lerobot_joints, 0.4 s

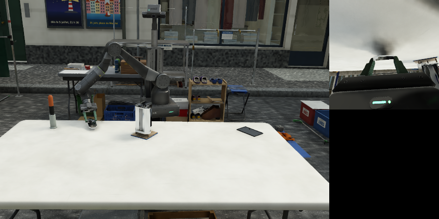R joints 83 62 68 54 66 56, 252 -539 807, 73 13 -67, -17 98 0, 55. Torso joints 445. Base. Camera 2241 -548 1518, -92 25 -31, 25 97 2
{"j1.pos": 83.2, "j2.pos": 62.2, "j3.pos": 68.5, "j4.pos": 54.1, "j5.pos": 65.7, "j6.pos": 55.5, "grip.pos": 50, "t1.pos": 445.0, "forward.pos": 0.0, "left.pos": 0.0, "turn_left.pos": 0.0}

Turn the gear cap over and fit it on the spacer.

{"j1.pos": 75.8, "j2.pos": 55.3, "j3.pos": 71.8, "j4.pos": 37.2, "j5.pos": 56.4, "j6.pos": 72.0, "grip.pos": 40, "t1.pos": 445.0, "forward.pos": 0.0, "left.pos": 0.0, "turn_left.pos": 0.0}
